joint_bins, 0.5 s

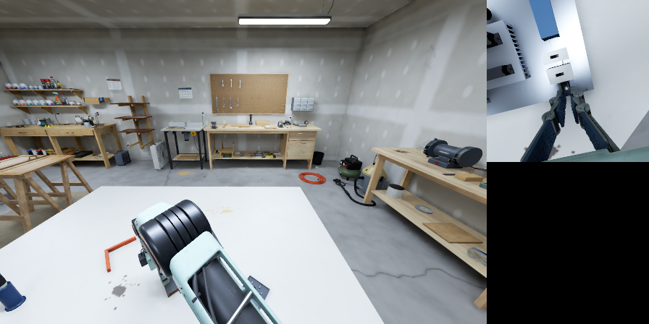R joints -53 54 -8 72 6 54 96, 443 452 44, 2 -3 -100, -78 -63 0, 11. Torso joints 304. Base. Camera 13 135 719, 93 0 -37, 0 -100 0

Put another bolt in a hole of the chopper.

146 100 138 158 140 120 109 52 128 128 128 128
